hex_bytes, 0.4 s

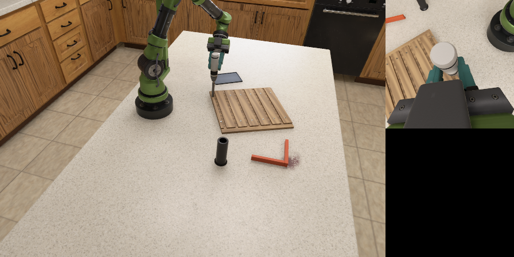R 102 598 1104, -18 68 -71, -97 1 26, 32. Camera 772, 1 66 75, 100 -1 0

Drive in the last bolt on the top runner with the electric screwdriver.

8147FB7DF81180D7D9C07
